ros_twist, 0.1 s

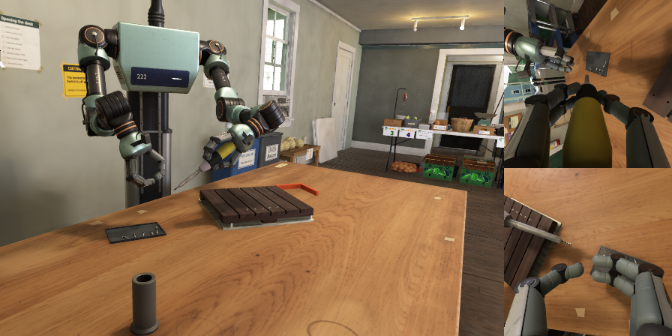R 612 -143 904, 28 41 -87, 42 -87 -27, 10, tips 0 -14 130, 12 14 131, -12 13 131. L 625 21 961, -1 -81 -58, -6 58 -81, 23, tips 0 21 146, 12 -18 146, -12 -21 146. Base. Camera 1579 -377 1168, -85 48 -21, 48 88 5

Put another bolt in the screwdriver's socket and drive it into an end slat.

right_twist: {linear: {x: -0.011, y: 0.009, z: -0.148}, angular: {x: -0.46, y: 0.82, z: -1.07}}
right_gripper: {position: 0.000}
right_thumb: {thumb_x: 0.000, thumb_y: 0.033, thumb_z: -0.021}
right_index: {index_x: 0.000, index_y: -0.027, index_z: -0.016}
right_middle: {middle_x: 0.000, middle_y: -0.029, middle_z: -0.016}
left_twist: {linear: {x: 0.010, y: 0.214, z: -0.003}, angular: {x: 0.51, y: 0.15, z: 0.21}}
left_gripper: {position: 0.008}
left_thumb: {thumb_x: 0.000, thumb_y: 0.000, thumb_z: 0.000}
left_index: {index_x: 0.000, index_y: 0.000, index_z: 0.000}
left_middle: {middle_x: 0.000, middle_y: 0.000, middle_z: 0.000}
cmd_vel: {linear: {x: 0.000, y: 0.000}, angular: {z: 0.00}}
